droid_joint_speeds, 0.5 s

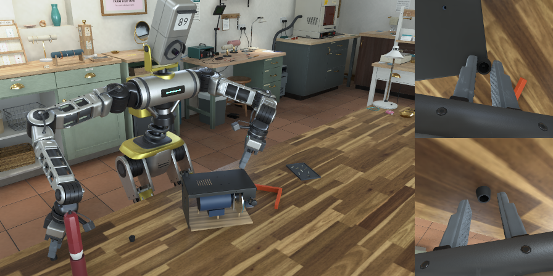R joints 58 85 -85 82 -105 77 -45, 301 -602 796, -23 -25 -94, 74 -67 0, 34. L joints 77 21 -73 78 -85 97 -82, 461 49 933, -25 -23 -94, -66 75 0, 18. Torso joints 391. Base. Camera 1279 -859 1531, -69 62 -38, 67 75 0

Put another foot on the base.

[-0.07, -0.03, -0.04, -0.06, -0.02, -0.12, 0.02, 0.69, -0.03, -0.01, -0.02, -0.01, -0.02, -0.03, -0.02, 1.00, 0.000, 0.000, 0.000, 0.000]
